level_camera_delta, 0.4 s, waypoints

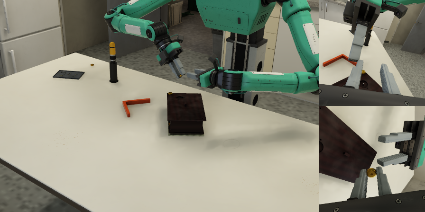R 92 639 1554, 48 72 -50, 55 -69 -46, 19. L 146 635 1553, -63 17 76, 76 -11 65, 34. Base. Camera 860, 0 45 89, 100 -1 0

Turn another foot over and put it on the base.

R478543438521468547481 L519489571499514443500 B500500500
